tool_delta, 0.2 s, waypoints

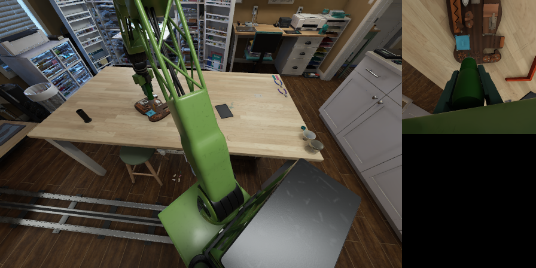R -334 516 753, -1 100 1, 50 -1 87, 37. Base. Camera 710, 0 78 63, 100 0 0

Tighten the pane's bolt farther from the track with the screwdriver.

R521471500500501515492 B500500500
